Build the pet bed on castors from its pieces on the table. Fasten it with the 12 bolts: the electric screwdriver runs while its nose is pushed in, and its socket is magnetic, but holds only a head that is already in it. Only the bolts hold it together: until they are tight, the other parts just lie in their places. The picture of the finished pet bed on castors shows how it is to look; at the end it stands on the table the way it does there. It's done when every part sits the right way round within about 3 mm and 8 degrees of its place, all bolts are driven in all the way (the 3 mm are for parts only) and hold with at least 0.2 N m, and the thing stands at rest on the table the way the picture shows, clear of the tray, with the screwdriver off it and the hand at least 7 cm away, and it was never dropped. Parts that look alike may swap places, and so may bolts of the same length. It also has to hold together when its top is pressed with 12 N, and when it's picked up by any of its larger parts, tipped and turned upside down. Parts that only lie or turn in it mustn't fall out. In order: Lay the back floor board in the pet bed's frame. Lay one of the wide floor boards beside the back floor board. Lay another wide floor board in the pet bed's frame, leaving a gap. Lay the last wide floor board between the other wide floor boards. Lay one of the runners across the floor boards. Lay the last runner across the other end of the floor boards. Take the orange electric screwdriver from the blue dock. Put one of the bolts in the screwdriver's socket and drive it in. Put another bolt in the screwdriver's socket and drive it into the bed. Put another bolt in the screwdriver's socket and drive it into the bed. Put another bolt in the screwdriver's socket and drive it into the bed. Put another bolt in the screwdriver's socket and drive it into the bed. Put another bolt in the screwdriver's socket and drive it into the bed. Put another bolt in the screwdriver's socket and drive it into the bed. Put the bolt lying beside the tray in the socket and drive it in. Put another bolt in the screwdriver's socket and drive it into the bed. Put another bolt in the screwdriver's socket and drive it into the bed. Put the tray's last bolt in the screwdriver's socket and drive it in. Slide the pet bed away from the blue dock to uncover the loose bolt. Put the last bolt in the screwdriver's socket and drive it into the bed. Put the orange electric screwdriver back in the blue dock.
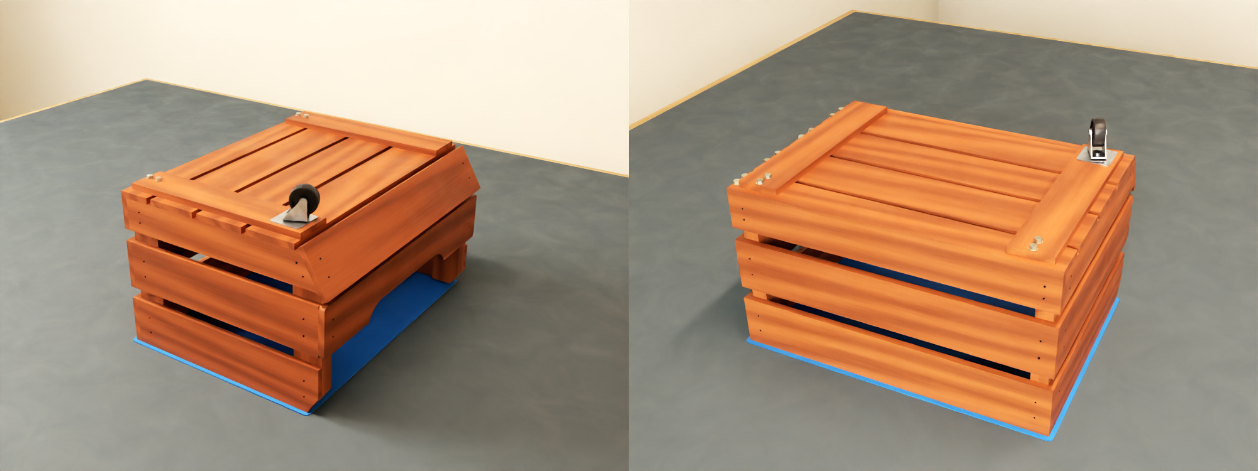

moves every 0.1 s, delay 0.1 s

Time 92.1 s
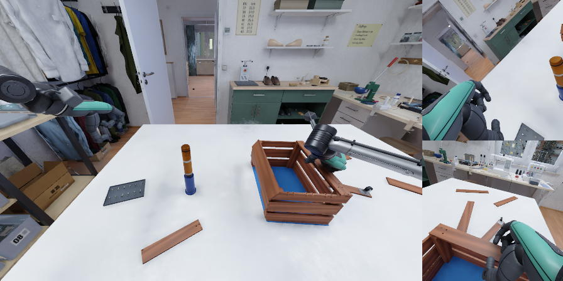C533 R600592347506590544600497493016t517525606i518568608m506545563r490543556l478542551e617547256 L423557343505599516474517405024t516480607i516426608m506456574r490460566l478461559e376551245 E500523

Rt500502499i500496499
Rt500501500i500499500
R500500500t500499500i500501500
Rt500498500i500502500
hold
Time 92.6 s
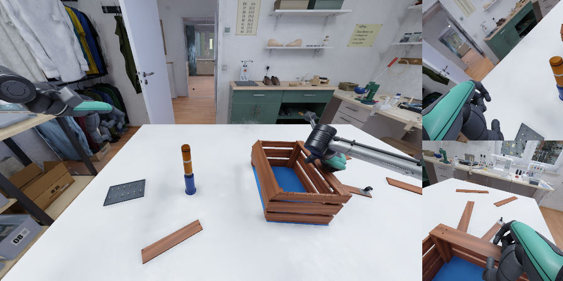C533 R600592347506590544600497493016t517525607i517568608m506545563r490543556l478542551e617547256 L423557343505599516474517405024t516480607i516426608m506456574r490460566l478461559e376551245 E500523

Rt500499500m500499504r500499503l500499503
Rm500499507r500497506l501498505
R499500500m500498507r500498508l501498507
R498500500m500500506r500499506
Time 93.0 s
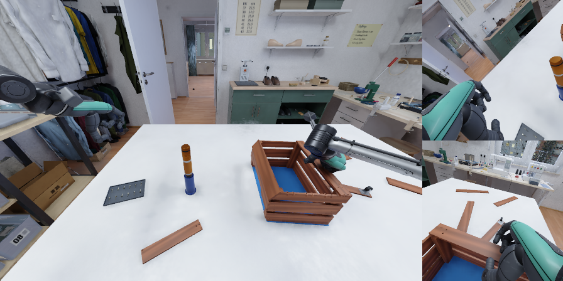C533 R600592347506590544600497493018t517523606i517570608m506543569r490540561l479540555e617547256 L423557343505599516474517405024t516480607i516426608m506456574r490460566l478461559e376550245 E500523

R498500500m500500504r500500504l500500504
R498499500l500500502
R498499500
Ri500500499
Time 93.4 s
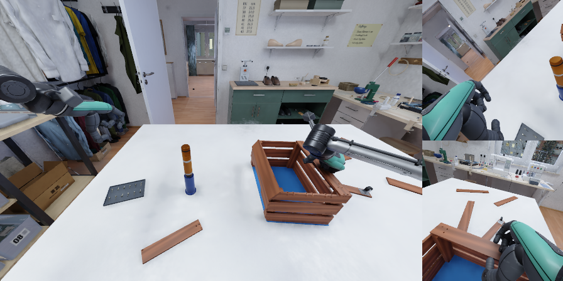C533 R599592347506590544600497493018t517523606i517571608m506543573r490540565l479539559e617547257 L423557343505599516474517405024t516480607i516426608m506456574r490460566l478461559e376551245 E500523

R499500500
R500500500
R501500500
R502500499i500498500
R503499499
R503499499i500499500
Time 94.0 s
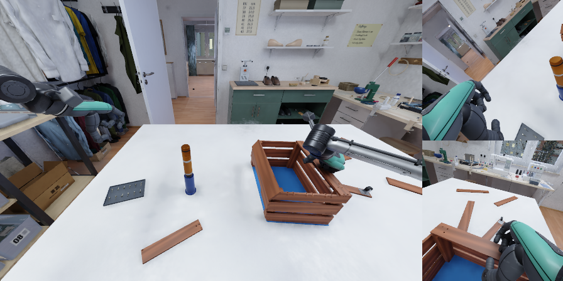C533 R600593347506590544600497493018t517523606i517570607m506543573r490540565l479539559e617547256 L423557342505599516474517405024t516480607i516426608m506456574r490460566l478461559e376551245 E500523

hold
R500500500i500501500m500500501r500500501
R498500500
R498500500t500499500i500502500
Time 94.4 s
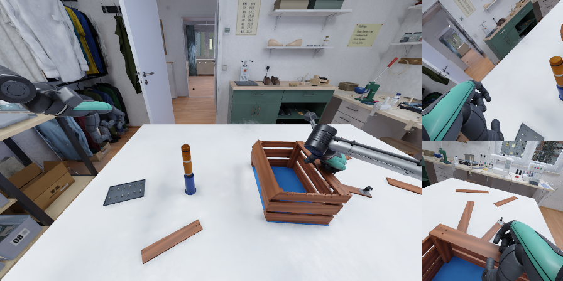C533 R600592347506590544600497493018t517523606i517570608m506543574r490540566l479539559e617547256 L423557343505599516474517405024t516480607i516426608m506456574r490460566l478461559e376551245 E500523

hold
R500499500
R500498500
R500496500499501500500
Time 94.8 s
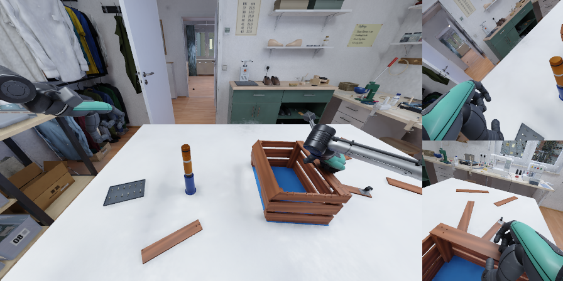C533 R600592347506590544600497493019t517523606i517571608m506543574r490540566l479539559e617547256 L423557343505599516474517405024t516480607i516426608m506456574r490460566l478461559e376551245 E500523

R500493500497501500500
R500489500495500500500
R500483500493500500500
R500478500490500501500
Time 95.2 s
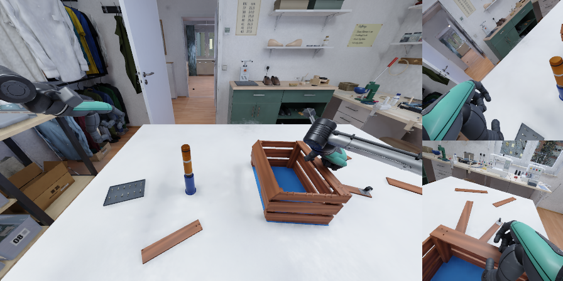C533 R600588347506592538600496492019t517523606i517571608m506543574r490540566l479539559e616545258 L423557342505599516474517405024t516480607i516426608m506456574r490460566l478461559e376551245 E500523

R500474501487500501500
R500475501487500501500
R499481500490501500500e492489511
R499489500494500500500
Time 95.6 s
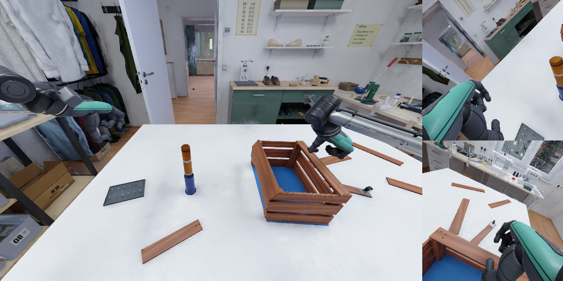C533 R600579347505597522600497493019t517523606i517571608m506543574r490540566l479539559e612541263 L423557342504599516474517405024t516480607i516426608m506456574r490460566l478461559e376550245 E500523

hold
hold
hold
hold
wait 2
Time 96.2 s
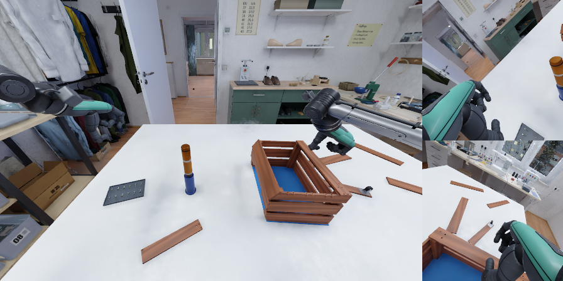C533 R599577347505598520600496493019t517523606i517571608m506543574r490540566l479539559e612540264 L423557342505599516474517405024t516480607i516426608m506456574r490460566l478461559e376550245 E500523

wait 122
B500499500
B500494500
B500485500
B500475500
B500467500
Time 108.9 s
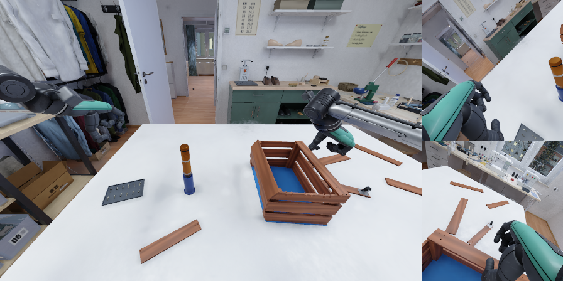C533 R600577347505598520600496493019t517523606i517571608m506543574r490540566l479539559e615540264 L423558342505599516475517405024t516480607i516426608m506456574r490460566l478461559e379550245 E500523

B500458500
B500451500
B500445501
L502499500 B500441501
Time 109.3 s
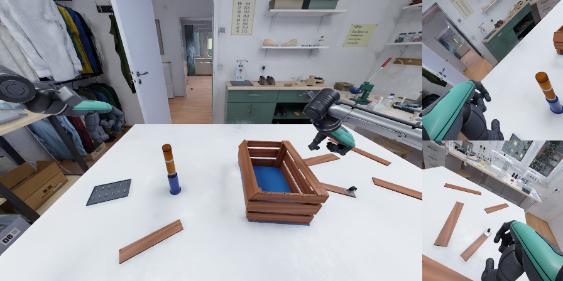C533 R599577347505598520600496493019t517523606i517571608m506543574r490540566l479539559e615540264 L423557342505599516474517405024t516480607i516426608m506456574r490460566l478461559e380550245 E500523

B500437500
B500435500
B500435500
B500436501
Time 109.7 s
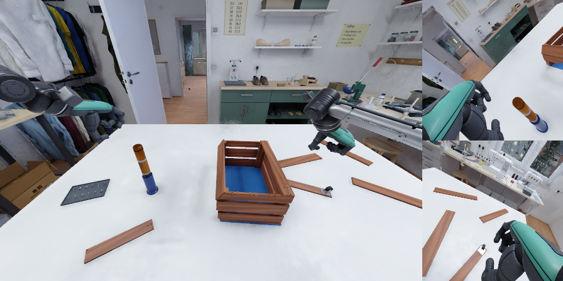C533 R599577347505598520600496493019t517523606i517571608m506543574r490540566l479539559e615540264 L423557342505599516474517405024t516480607i516426608m506456574r490460566l478461559e380550245 E500523

B500439500
B500444500
B500450500
B500456501
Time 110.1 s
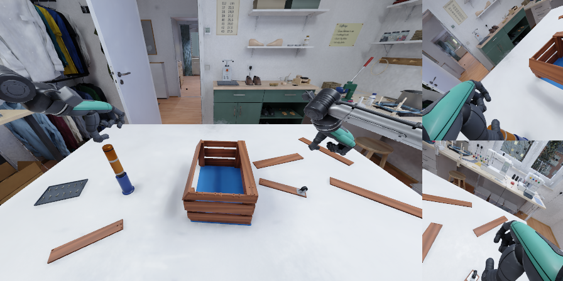C533 R599578347505598520600497493019t517523606i517571608m506543574r490540566l479539559e613540264 L423557342504599516474517405024t516480607i516426608m506456574r490460566l478461559e378550245 E500523

B500464500
B500473500
B500482500
hold
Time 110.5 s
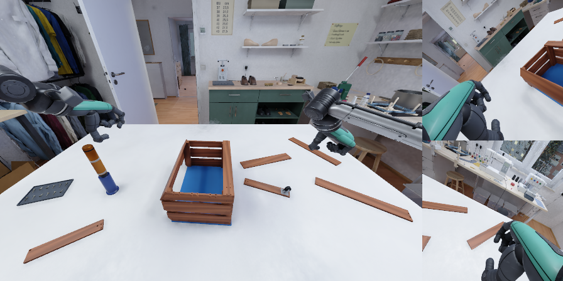C533 R599578347504598520600497493019t517523606i517571608m506543574r490540566l479539559e611540264 L423557343504599516474517405024t516480607i516426608m506456574r490460566l478461559e376550245 E500523

hold
hold
hold
hold
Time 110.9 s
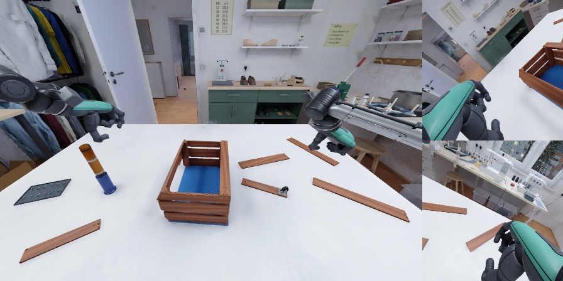C533 R599577347505598520600496493019t517523606i517571608m506543574r490540566l479539559e612540264 L423557342505599516474517405024t516480607i516426608m506456574r490460566l478461559e377550245 E500523

hold
hold
hold
hold
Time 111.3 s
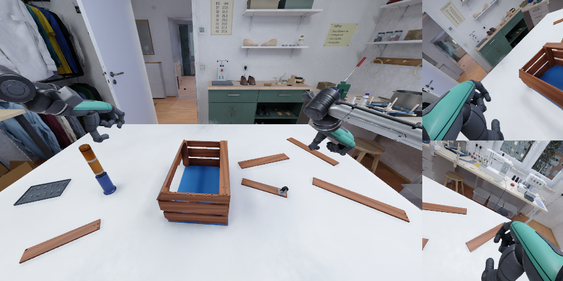C533 R599577347505598520600496493019t517523606i517571608m506543574r490540566l479539559e611540264 L423557342504599516474517405024t516480607i516426608m506456574r490460566l478461559e376550245 E500523

hold
hold
hold
hold
hold
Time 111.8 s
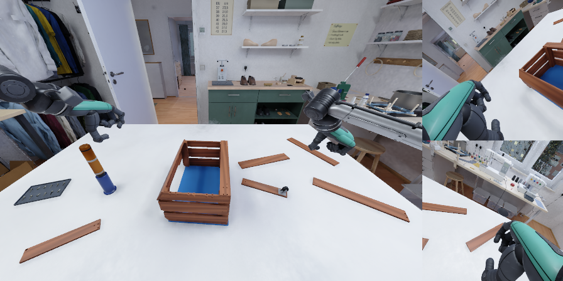C533 R599577347505598520600496493019t517523606i517571608m506543574r490540566l479539559e612540264 L423557342505599516474517405024t516480607i516426608m506456574r490460566l478461559e376550245 E500523

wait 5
Rt500499500i500501500
R497500503502500500500
R492500508505499499500
R484501517509498498500t499499500i499501500
R477503524514497497500t499499500
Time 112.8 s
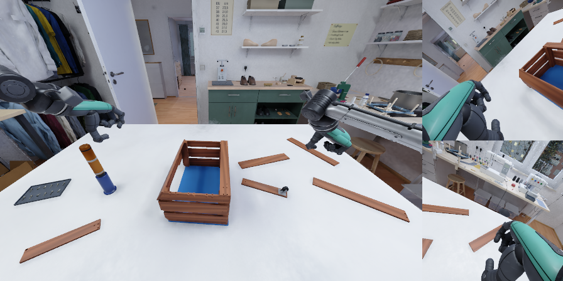C533 R596578350506596526600496494021t517522606i517572608m506543574r490540566l479539559e610541266 L423557342504599516474517405024t516480607i516426608m506456574r490460566l478461559e376550245 E500523

R481509522514498497500t499498500i499502500
R492516514511501499500i500501500
R508524502506504501500t500498500i500502500
R520531492501506503500i500501500
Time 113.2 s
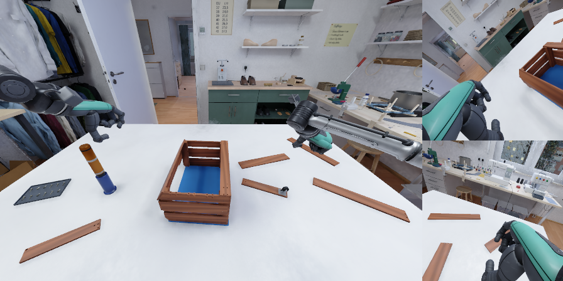C533 R593584357508591541600494492024t516520606i516574608m506543574r490540566l479539559e609545267 L423557342505599516474517405024t516480607i516426608m506456574r490460566l478461559e377550245 E500523

R528532484498506503500t500498500i500502500
R531529479495505503500e515503481
R532526474493504503500
R532524472491503503500t500499500i500501500
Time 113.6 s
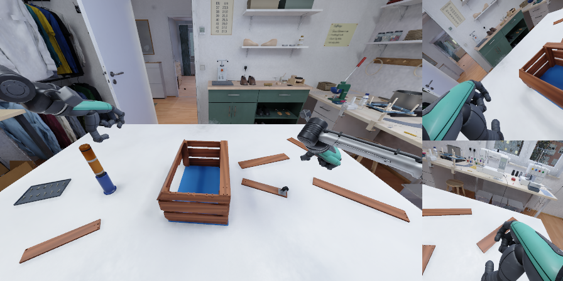C533 R605597349507594534599498485026t516518607i516576608m506543574r490540566l479539559e614547260 L423557342505599516474517405024t516480607i516426608m506456574r490460566l478461559e376550245 E500523

R533523471490502503500t500499500
R534522471490503503500
R534521471491502502500t500499500i500501500
R535520472491500502500
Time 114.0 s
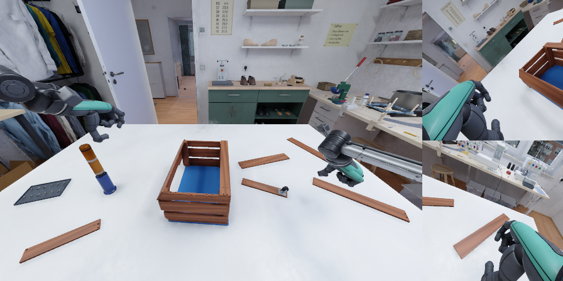C533 R619606336504598521598500482028t516517607i516577608m506543574r490540566l479539559e620548251 L423557342505599516474517405024t516480607i516426608m506456574r490460566l478461559e376550245 E500523

R538514475494495501500t499498501i499501500
R540506481497489501500
R543498486500483501500i499502501
R544492491503478500500t500499501
